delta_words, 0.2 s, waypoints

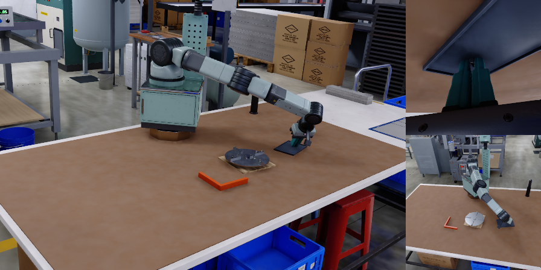R 464 718 1918, -14 82 56, -97 -1 -24, 6. Camera 739, 2 35 94, 100 -7 0

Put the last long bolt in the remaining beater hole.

R up 6 near 1 cw 1 tipright 1 close 6
